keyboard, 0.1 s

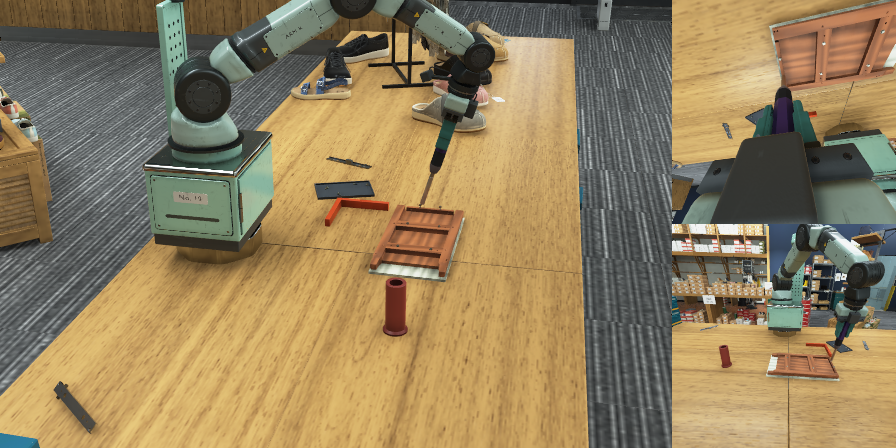R 242 699 1935, -27 96 7, -25 0 -97, 27. Camera 901, -1 43 90, 100 1 0

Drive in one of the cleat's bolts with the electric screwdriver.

> f1 x27
